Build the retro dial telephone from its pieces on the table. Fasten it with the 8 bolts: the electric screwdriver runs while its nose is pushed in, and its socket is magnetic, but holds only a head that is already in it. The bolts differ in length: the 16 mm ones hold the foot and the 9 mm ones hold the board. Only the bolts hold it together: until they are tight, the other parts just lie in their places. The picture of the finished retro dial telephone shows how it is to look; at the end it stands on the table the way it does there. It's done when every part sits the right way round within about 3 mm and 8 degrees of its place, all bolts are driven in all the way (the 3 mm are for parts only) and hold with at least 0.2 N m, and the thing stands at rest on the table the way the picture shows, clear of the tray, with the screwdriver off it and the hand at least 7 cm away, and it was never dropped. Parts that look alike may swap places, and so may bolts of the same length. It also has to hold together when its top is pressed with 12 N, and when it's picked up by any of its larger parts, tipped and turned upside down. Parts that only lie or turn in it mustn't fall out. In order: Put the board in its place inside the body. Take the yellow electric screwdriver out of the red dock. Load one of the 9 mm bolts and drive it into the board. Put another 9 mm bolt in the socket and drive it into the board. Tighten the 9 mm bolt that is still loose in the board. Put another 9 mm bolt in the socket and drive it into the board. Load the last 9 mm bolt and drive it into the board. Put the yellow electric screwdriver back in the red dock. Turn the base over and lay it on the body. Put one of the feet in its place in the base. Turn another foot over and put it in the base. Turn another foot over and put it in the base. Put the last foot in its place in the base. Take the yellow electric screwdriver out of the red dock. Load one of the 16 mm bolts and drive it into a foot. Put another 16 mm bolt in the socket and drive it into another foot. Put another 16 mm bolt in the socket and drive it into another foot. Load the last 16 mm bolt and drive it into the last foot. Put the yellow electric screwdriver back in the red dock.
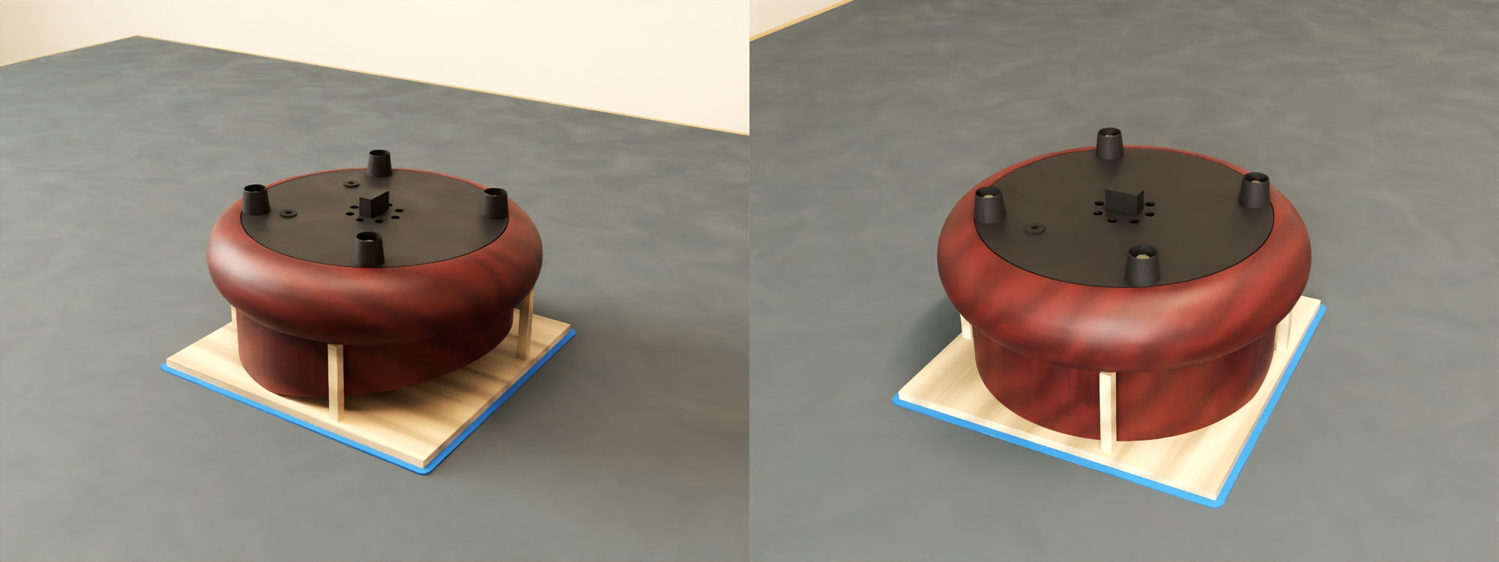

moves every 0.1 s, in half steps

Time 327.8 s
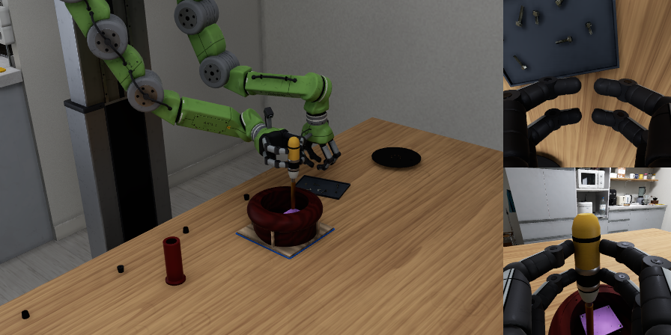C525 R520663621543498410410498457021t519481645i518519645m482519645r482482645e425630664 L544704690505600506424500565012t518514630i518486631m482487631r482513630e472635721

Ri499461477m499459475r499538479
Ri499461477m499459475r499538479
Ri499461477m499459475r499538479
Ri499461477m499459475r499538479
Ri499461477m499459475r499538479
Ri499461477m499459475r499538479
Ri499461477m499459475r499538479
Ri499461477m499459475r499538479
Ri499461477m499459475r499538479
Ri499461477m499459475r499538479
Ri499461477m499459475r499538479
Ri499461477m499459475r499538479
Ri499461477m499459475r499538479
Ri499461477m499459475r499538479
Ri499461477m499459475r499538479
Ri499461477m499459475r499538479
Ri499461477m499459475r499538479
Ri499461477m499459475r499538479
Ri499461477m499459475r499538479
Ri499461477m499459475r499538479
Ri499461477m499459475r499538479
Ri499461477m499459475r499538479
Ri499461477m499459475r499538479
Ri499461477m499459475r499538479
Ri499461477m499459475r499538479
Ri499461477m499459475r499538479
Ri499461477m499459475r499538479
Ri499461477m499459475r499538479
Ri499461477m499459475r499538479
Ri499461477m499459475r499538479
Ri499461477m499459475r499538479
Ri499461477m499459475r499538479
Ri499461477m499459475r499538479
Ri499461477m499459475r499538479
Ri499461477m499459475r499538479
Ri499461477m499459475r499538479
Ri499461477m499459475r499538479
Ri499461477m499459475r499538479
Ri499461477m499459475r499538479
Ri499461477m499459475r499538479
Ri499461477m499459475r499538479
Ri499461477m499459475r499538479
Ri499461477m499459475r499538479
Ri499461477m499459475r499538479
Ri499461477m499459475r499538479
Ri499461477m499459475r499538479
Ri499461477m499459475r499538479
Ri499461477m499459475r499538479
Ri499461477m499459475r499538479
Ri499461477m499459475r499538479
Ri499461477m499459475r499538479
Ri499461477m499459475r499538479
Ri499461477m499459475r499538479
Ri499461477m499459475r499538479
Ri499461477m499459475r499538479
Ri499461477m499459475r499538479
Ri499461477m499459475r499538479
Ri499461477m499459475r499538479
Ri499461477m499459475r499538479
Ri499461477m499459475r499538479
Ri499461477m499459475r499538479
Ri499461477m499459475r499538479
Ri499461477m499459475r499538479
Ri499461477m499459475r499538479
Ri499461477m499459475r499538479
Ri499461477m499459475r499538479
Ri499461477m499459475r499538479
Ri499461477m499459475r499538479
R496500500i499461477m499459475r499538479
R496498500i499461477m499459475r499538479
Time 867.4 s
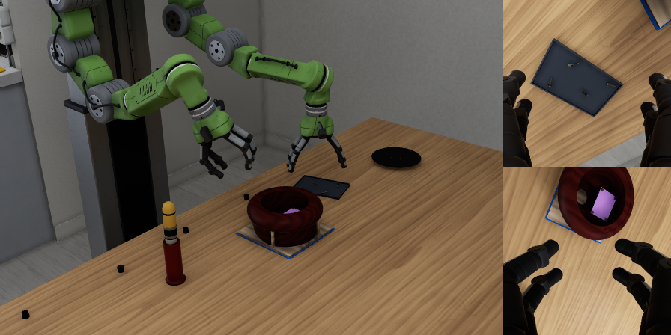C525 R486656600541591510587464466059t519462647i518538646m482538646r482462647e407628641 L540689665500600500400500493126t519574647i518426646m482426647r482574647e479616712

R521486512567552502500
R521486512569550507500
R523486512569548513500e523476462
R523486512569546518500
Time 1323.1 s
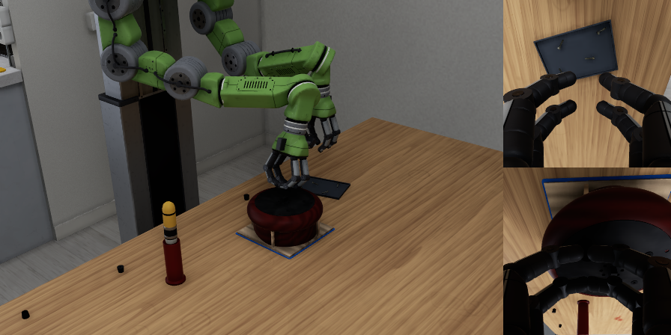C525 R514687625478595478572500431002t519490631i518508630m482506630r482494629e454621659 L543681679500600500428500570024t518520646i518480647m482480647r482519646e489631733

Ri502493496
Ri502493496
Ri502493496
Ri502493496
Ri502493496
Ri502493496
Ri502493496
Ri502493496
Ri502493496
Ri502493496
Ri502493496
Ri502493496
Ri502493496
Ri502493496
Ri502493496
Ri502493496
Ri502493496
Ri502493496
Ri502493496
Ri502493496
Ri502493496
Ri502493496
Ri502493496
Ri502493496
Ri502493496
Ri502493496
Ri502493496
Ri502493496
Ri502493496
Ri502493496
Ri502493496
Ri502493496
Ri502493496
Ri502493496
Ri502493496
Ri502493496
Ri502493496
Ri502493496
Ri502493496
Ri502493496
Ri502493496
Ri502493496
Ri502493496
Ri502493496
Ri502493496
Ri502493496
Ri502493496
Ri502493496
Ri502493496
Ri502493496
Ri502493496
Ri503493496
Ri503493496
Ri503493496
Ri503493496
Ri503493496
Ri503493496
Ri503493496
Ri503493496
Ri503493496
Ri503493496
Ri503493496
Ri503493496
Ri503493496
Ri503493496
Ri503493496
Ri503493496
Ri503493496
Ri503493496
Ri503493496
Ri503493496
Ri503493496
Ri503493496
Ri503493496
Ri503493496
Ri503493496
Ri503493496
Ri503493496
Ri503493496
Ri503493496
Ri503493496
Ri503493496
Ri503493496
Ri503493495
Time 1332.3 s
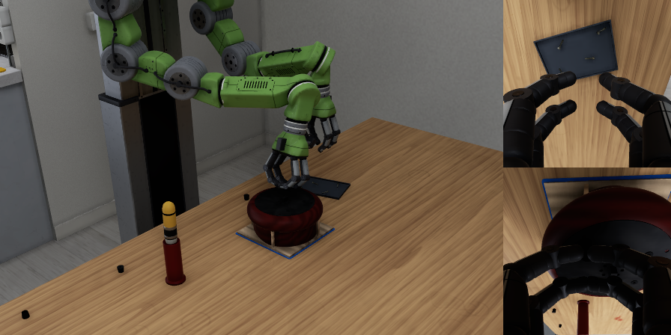C525 R514687625478595478572500431002t519490631i518508630m482506630r482494629e454621659 L543681679500600500428500570024t518520646i518480647m482480647r482519646e489631733

R499500506i503493496
R500498509i503493496
R501498512i503493496
R500498509i503493496
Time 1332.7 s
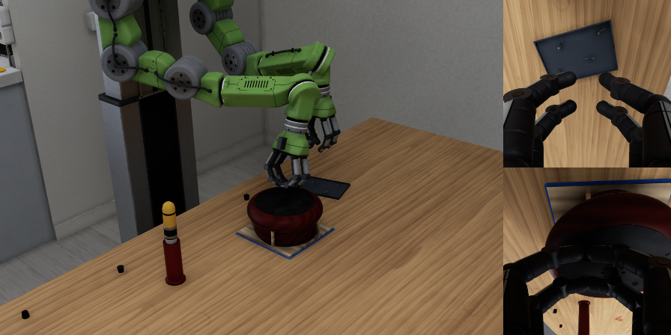C525 R515687627478595477572500431002t519490631i518508630m482506630r482494629e454620659 L543681679500600500428500570024t518520646i518480647m482480647r482519646e489631733

R500498504i503493496
Ri503493496
Ri503493496
Ri503493497
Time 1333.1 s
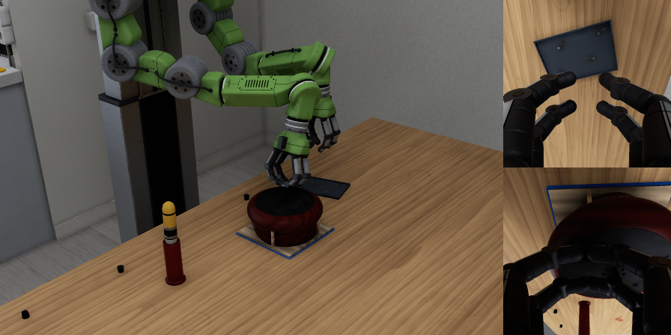C525 R515687628478595477572500431002t519490631i518508630m482506630r482494629e454620659 L543681679500600500428500570024t518520646i518480647m482480647r482519646e489631733

Ri503493497
Ri503493496
Ri503493496
Ri503493496
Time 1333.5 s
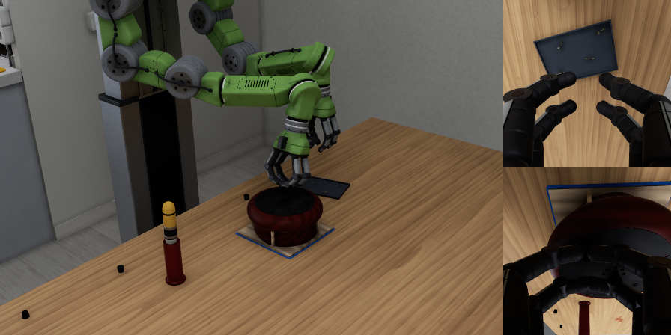C525 R515687628478595477572500431002t519490631i518508630m482506630r482494629e454620659 L543681679500600500428500570024t518520646i518480647m482480647r482519646e489631733

Ri503493496
Ri503493496
Ri503493496
Ri503493496
Ri503493496
Ri503493496
Ri503493496
R497500501i503493496
R497502501i503493496
R497502501i503493496
R497502501i503493496
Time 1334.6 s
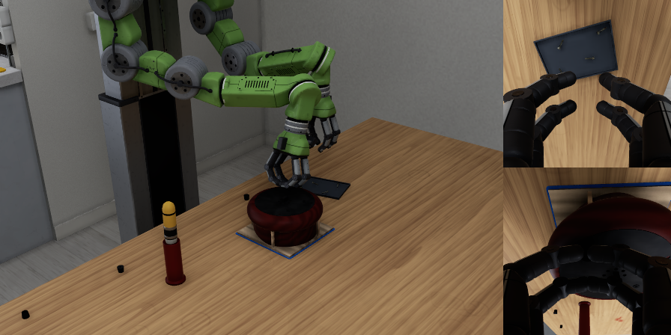C525 R515688628478595478572500431002t519490631i518508630m482506630r482494629e454621659 L543681679500600500428500570024t518520646i518480647m482480647r482519646e489631733

Ri503493496
Ri503493496
Ri503493496
Ri503493496
Ri503493496
Ri503493496
Ri503493496
Ri503493496
Ri503493496
Ri503493496
Ri503493496
Ri503493496
Ri503493496
Ri503493496
R497500501i503493496
Ri503493496
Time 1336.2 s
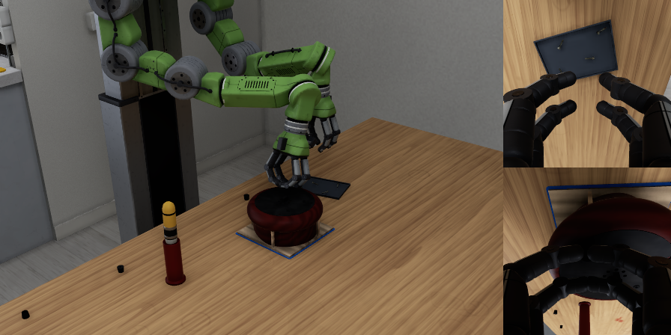C525 R515688628478595477572500431002t519490631i518508630m482506630r482494629e454621660 L543681679500600500428500570024t518520646i518480647m482480647r482519646e489631733

Ri503493496
Ri503493496
Ri503493496
Ri503493496
Ri503493496
Ri503493496
Ri503493496
Ri503493496
Ri503493496
Ri503493496
Ri503493496
Ri503493496
Ri503493496
Rt500502499i502497498m500498499r500502499
Rt500499500i500499500m500501500r500499500
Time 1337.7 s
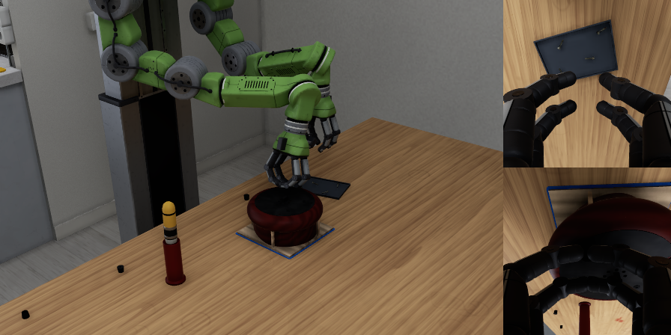C525 R515688628478595478572500431003t519490631i518508630m482506630r482494630e454621660 L543681679500600500428500570024t518520646i518480647m482480647r482519646e489631733

Ri500501500
Ri500500501m500501500r500499500
Ri500501500
Rt500498500i500503500m500502500r500498500
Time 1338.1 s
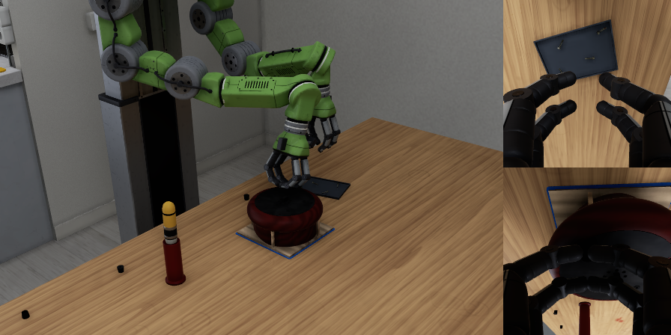C525 R515688628478595478572500431004t519489631i518509630m482507630r482493630e454621660 L543681679500600500428500570024t518520646i518480647m482480647r482519646e489631733

Rt500497500i500504500m500503500r500497500
Rt500498500i500505500
hold
hold
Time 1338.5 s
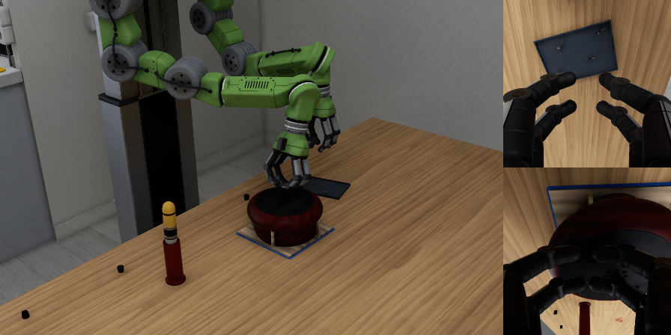C525 R515688628478595478572500431010t519486631i518513630m482509630r482490630e454621660 L543681679500600500428500570024t518520646i518480647m482480647r482519646e489631733

Rt500498499i500504500m500505500r500495500
Rt500498500i500505501r500495501
Rm500504501
Rt499500500
